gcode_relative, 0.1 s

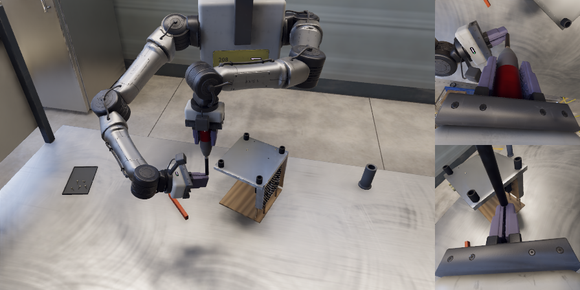R 557 -160 222, -25 93 -28, 97 26 0, 2. L 552 -147 380, 1 0 -100, 21 98 0, 34. Base. Camera 1281 -154 960, -77 4 -64, 6 100 -1

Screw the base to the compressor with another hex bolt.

T1 G91 G1 X0.6 Y-0.2 Z-0.8 A0.0 B0.0 C0.0 S0.0
T2 G91 G1 X0.0 Y0.0 Z0.0 A0.0 B0.0 C0.0 S0.0
